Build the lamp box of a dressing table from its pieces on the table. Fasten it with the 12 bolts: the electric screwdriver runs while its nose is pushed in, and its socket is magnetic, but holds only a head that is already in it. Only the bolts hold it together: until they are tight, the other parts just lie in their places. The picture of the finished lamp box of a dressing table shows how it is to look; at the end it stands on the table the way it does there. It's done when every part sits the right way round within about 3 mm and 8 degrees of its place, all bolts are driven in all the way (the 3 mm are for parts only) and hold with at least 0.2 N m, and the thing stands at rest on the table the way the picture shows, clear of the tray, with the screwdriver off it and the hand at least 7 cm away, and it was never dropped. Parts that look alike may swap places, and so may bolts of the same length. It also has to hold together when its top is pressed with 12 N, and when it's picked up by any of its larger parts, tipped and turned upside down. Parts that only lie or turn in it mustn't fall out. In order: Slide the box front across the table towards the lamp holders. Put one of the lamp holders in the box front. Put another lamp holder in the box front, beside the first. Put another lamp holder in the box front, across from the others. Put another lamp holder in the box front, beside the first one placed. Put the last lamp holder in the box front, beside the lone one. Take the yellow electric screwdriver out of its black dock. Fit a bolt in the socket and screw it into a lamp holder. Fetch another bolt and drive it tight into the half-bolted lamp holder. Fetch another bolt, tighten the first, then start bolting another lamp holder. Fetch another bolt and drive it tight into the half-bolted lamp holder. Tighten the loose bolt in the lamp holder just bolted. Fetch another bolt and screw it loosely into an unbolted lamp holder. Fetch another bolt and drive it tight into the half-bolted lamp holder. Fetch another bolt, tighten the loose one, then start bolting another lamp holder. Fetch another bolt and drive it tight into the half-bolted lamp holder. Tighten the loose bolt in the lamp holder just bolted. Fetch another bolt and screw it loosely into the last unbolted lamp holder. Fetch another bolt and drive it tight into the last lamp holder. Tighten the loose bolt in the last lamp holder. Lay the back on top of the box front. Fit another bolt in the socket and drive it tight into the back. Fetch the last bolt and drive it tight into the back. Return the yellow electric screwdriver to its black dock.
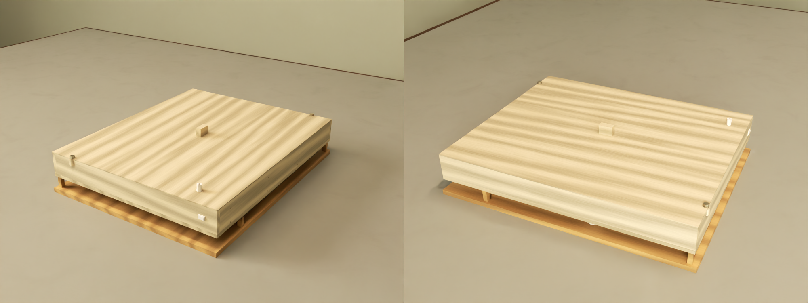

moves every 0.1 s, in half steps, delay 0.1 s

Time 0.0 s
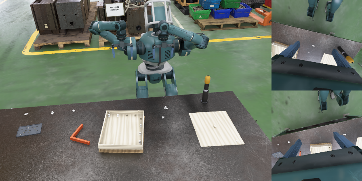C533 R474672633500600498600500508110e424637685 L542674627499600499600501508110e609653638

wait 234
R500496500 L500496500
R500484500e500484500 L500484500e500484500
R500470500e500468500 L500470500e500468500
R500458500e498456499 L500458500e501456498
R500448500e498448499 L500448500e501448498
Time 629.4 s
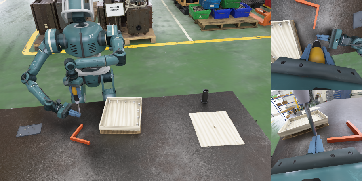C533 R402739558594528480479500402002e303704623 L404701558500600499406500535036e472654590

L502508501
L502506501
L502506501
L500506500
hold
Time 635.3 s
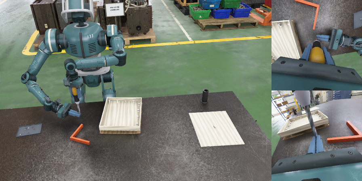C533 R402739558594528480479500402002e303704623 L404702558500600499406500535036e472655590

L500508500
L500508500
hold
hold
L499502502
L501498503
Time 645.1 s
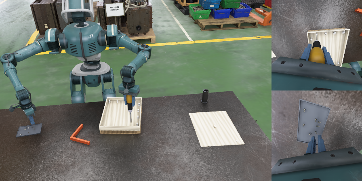C533 R326744549502600501438500578010e289661607 L488704535500600499406500535036e511654608

hold
hold
hold
hold
hold
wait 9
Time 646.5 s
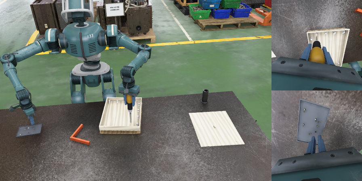C533 R326744549502600501437500578010e289661607 L488704535500600499406500535036e511654608

hold
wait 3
L498502499
L497504496
L499506497
L499506497
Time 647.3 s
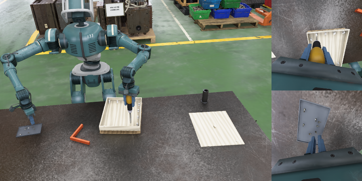C533 R326744549502600501437500578010e289661607 L487705535500600499406500535036e511655607

R500500500 L500508500
L500508500
L501508498
L501508498
L500510500
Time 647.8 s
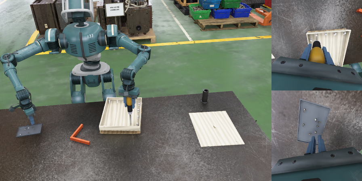C533 R326744549502600501437500578010e289661607 L487708534500600499406500535036e510656607

L499510502
L497506501
L498504499
L500502500
hold
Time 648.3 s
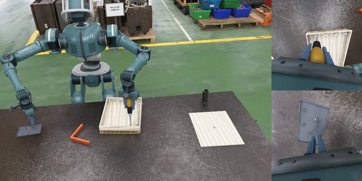C533 R326744549502600501437500578010e289661607 L487710534500600499406500535036e510657607

L502498501
L502498501
L502498501
L501498503
hold
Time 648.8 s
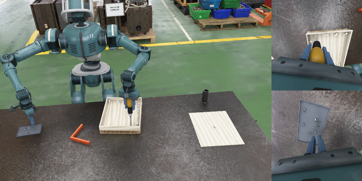C533 R326744549502600501437500578010e289661607 L488711534500600499406500535036e510657607

L499498502
L498498499
L496500498
hold
L498498499
R500500500 L501496498
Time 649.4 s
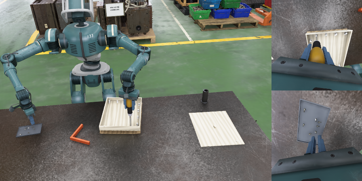C533 R326744549502600501437500578010e289661607 L487711534500600499406500535036e510657607

L503496499
L504498502
hold
L501498503
L498498504
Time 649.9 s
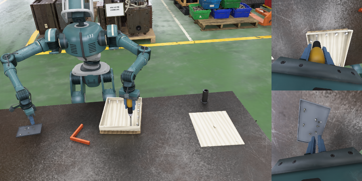C533 R326744548502600501437500578010e289661607 L488711534500600499406500535036e510657607

L496498503
L497500501
L498498499
hold
L501498498
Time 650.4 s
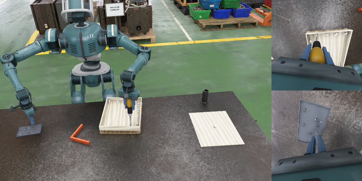C533 R326744548502600501437500578010e289661607 L487711535500600499406500535036e510657607

L501498498
hold
hold
L497500501
L499502502
L499504502
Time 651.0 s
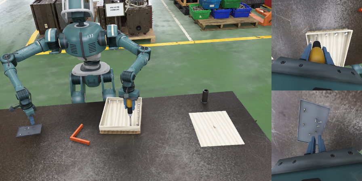C533 R326744549502600501437500578010e289661607 L487711534500600499406500535036e510657607

L500504500
L500506500
hold
hold
L500498500
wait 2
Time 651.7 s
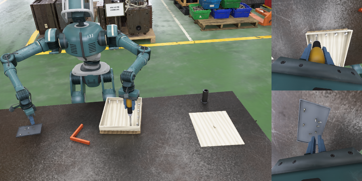C533 R326744549502600501437500578010e289661607 L487711534500600499406500535036e510657607

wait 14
L500496500
hold
hold
hold
L501498498
hold
L502500501
hold
